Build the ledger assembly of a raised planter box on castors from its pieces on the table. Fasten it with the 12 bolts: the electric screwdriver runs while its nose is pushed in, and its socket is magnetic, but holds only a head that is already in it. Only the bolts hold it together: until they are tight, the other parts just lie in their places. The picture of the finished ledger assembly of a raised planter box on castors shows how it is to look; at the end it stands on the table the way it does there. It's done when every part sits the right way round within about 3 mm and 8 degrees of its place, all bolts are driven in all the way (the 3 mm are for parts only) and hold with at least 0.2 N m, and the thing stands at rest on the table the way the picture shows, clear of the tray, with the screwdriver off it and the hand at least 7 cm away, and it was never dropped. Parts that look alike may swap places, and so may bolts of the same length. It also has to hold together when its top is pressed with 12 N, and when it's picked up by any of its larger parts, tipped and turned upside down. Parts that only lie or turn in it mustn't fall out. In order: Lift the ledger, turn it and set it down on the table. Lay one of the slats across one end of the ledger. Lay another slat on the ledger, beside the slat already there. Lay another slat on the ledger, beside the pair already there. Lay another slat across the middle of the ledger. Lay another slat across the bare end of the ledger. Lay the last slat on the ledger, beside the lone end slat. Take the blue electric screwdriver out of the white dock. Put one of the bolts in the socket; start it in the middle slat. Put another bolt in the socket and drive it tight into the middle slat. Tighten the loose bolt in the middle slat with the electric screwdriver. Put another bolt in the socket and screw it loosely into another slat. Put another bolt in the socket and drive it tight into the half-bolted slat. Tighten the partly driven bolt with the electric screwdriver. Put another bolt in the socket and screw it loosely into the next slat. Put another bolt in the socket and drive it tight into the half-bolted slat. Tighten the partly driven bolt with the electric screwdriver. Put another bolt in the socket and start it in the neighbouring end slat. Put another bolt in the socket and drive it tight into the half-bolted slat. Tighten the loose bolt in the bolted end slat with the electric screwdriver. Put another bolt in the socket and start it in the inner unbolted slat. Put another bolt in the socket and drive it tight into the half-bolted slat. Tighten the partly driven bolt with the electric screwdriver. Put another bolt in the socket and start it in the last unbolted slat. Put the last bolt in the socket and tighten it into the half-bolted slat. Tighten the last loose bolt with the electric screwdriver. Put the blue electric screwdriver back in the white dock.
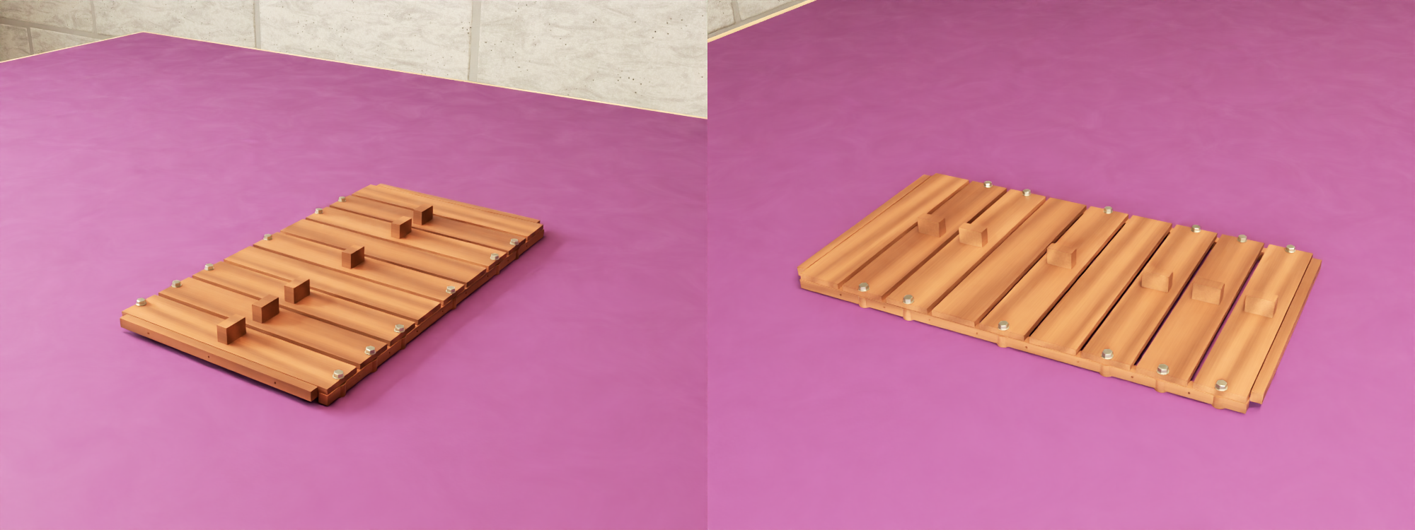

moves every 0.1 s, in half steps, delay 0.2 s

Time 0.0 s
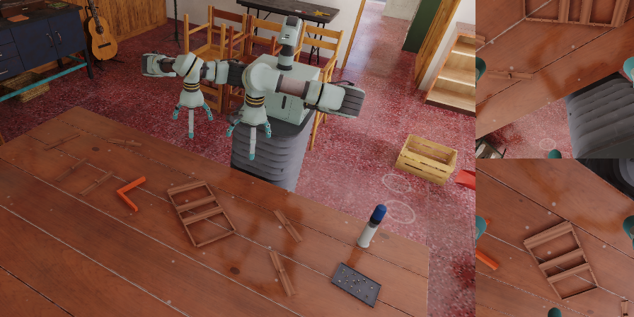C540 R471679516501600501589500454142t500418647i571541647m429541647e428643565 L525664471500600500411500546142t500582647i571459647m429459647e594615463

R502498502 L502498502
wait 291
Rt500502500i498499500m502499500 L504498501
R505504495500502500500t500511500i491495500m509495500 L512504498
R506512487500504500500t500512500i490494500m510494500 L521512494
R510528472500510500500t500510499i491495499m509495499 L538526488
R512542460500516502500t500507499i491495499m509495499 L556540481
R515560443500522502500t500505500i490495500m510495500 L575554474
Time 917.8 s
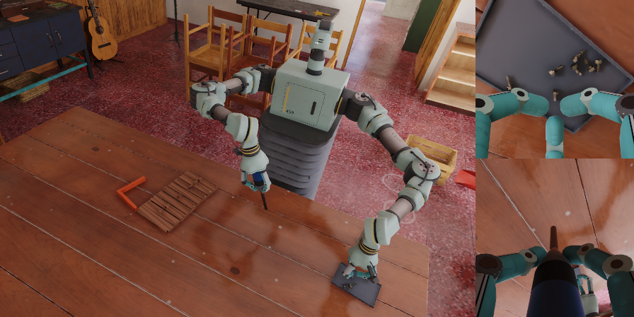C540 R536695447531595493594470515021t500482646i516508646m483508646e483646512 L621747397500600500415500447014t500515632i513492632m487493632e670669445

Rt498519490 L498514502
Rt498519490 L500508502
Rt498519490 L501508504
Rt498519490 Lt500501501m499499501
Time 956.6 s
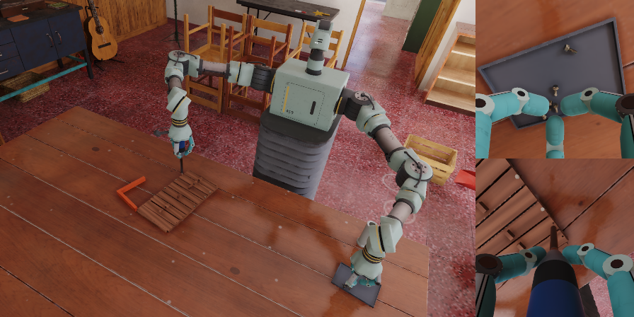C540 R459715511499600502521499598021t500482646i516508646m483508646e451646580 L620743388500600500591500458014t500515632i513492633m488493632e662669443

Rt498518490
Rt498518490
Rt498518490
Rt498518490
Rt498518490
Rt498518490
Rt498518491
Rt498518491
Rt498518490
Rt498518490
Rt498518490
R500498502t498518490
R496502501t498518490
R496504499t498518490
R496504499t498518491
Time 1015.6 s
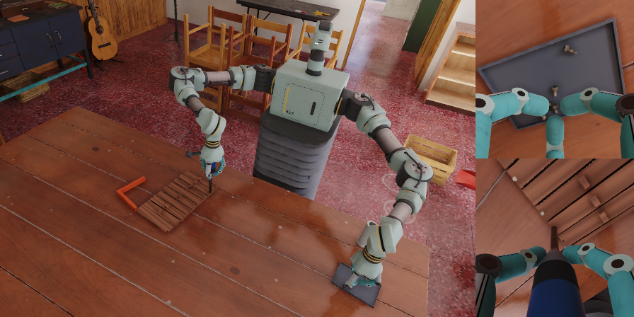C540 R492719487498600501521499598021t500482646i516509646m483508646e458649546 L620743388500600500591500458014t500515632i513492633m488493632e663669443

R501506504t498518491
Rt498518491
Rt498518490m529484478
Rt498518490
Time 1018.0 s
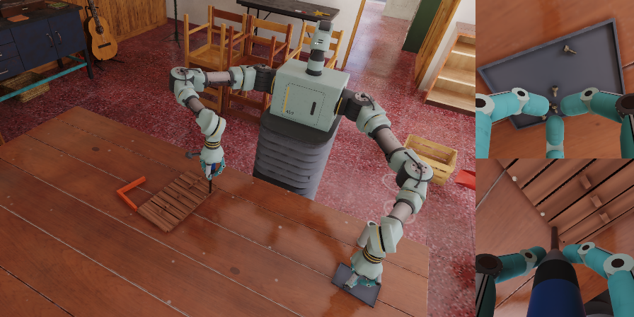C540 R492720486499600501521499598021t500482646i517508646m484509646e458649546 L620743388500600500591500458014t500515632i513492633m488493632e662669443

Rt498518490
Rt498518490
Rt498519490
R498500502t498519490
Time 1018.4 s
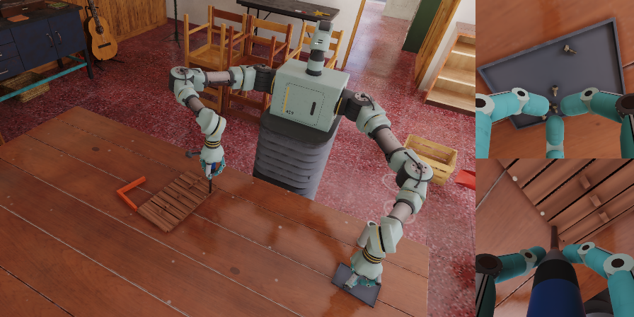C540 R492719487499600501521499598021t500482646i517508646m484509646e458649546 L620743388500600500591500458014t500515632i513492633m488493632e662669443

Rt498519490i472490482
Rt498518490m526482479
Rt498518490m526482480
Rt498518491
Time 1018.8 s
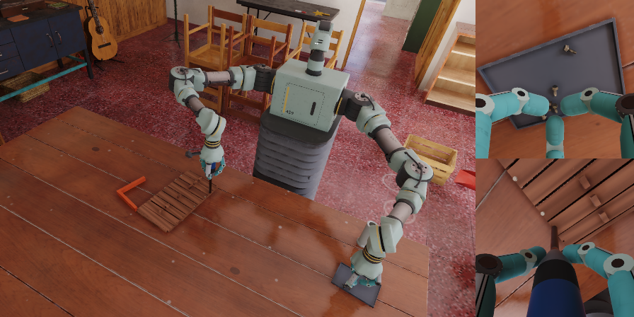C540 R492719486499600501521499598021t500482646i517508646m484509646e458649546 L620743388500600500591500458014t500515632i513492633m488493632e663669443

Rt498518490m526482479
Rt498518490i472491482
Rt498519490
Rt498519490
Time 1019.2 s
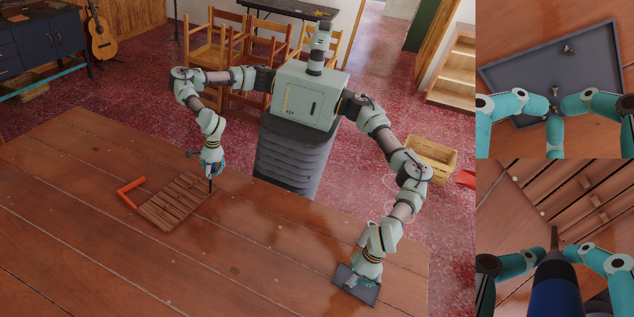C540 R492719487499600501521499598021t500482646i517508646m484509646e458649546 L620743388500600500591500458014t500515632i513492633m488493632e663669443

Rt498518491m526482480
Rt498518490
Rt498518490
Rt498519490
Rt498519490
Rt498519491
Rt498518491
Rt498519490
Rt498519490i472491483
Rt498519490
Rt498519490
Rt498519490
Rt498519490
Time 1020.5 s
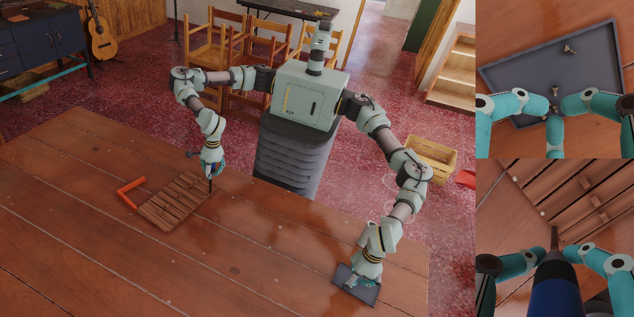C540 R492719487499600501521499598021t500482646i517508646m483508646e458649546 L620743388500600500591500458014t500515632i513492633m488493632e663669443

Rt498519490
Rt498519490
Rt498519490m525481480
Rt498519490
Rt498519490
Rt498519490m526482480
Rt498519490
Rt498519490
Rt498519490
Rt498519490
Rt498519490
Rt498519490
Rt498519490
Rt498519490
Rt498519490
Rt498519490
Rt498519490
Rt498519490
Rt498519490
Rt498519490i472492483
Rt498519490
Rt498519490m525482481
Rt498519490
Rt498519490m526481480
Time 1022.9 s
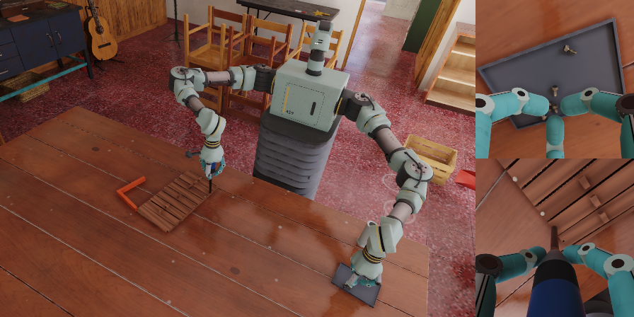C540 R492719487499600501521499598021t500482646i517509646m483508646e458649546 L620743388500600500591500458014t500515632i513492633m488493632e663669443

Rt498519490
Rt498519490
Rt498519490
Rt498519490
Rt498519490
Rt498519490i472491483
Rt498519490
Rt498519490
Rt498519490m526482480
Rt498519490
Rt498519490
Rt498519490
Rt498519490
Rt498519490
Rt498519490
Rt498519490
Rt498519490
Rt498519490
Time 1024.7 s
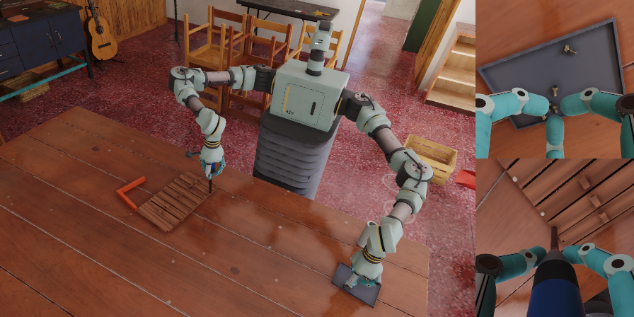C540 R492719487499600501521499598021t500482646i517509646m483508646e458649546 L620743388500600500591500458014t500515632i513492633m488493632e663669443

Rt498519490
Rt498519490
Rt498519490
Rt498519490
Rt498519490
Rt498519490
Rt498519490
Rt498519490
Rt498519490
Rt498519490
Rt498519490
Rt498519490
Rt498519490
Rt498519490
Rt498519490
Rt498519490
Rt498519490
Rt498519490
Rt498519490
Rt498519490
Rt498519490
Rt498519490
Rt498519490
Rt498519490
Rt498519490
R499500504498500498500t498519490
R495500507495500495500t498519490
R488500512492500489500t498519490
R481500517487500482500t498519490
R473502523484500474500t498519490
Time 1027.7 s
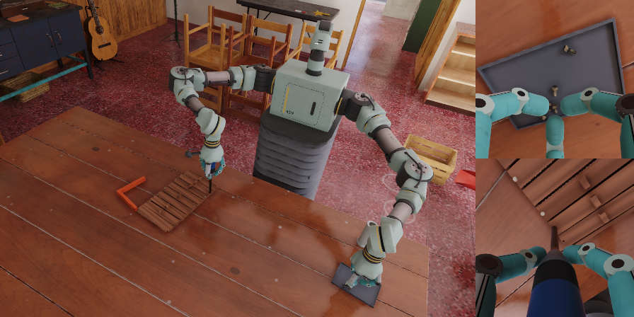C540 R492719487499600500521500598021t500482646i517509646m483508646e457649547 L620743388500600500591500458014t500515632i513492633m488493632e663669443

R468504528479500469500t498519490
R464506528476500465500t498519490
R464508530476500465500t498519490
R466510528476502467500t498519490
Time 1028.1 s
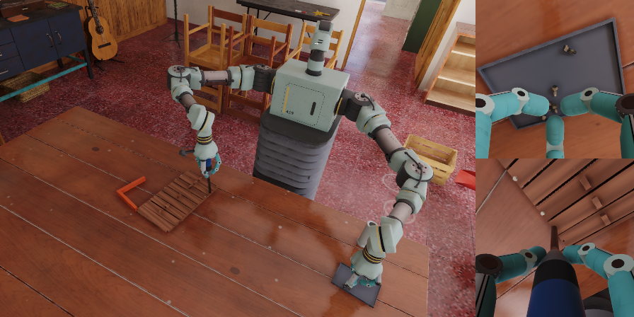C540 R488720489512599492521506598021t500482646i517509646m483508646e454653559 L620743388500600500591500458014t500515632i513492633m488493632e663669443

R471510523479502471500t498519489
R479506518484502478500t498519489
R486500512490500486500t498519490m526483481
R491492508t498519490
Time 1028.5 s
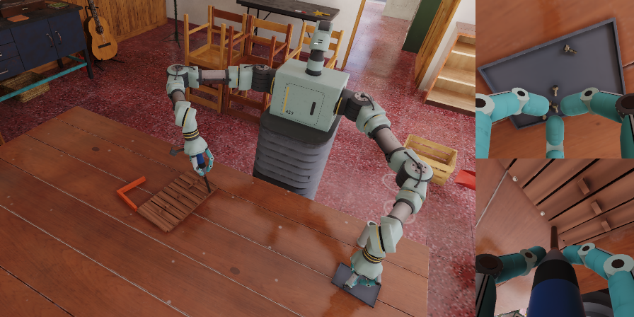C540 R483721493531593478524515596021t500482646i516509646m483508646e451659575 L620743388500600500591500458014t500515632i513492633m488493632e663669443

R495484507497500496500t498519490
R497482505t498519490i473490483m527483480
R499482504t498519490
R498486502t498519490
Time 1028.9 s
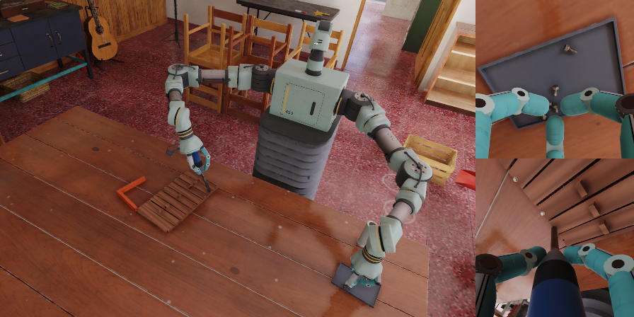C540 R480721495537589474525518595021t500482646i516509646m483508646e451661580 L620743388500600500591500458014t500515632i513492633m488493632e663669443

Rt498519489
Rt498519489
Rt498519490
Rt498519490
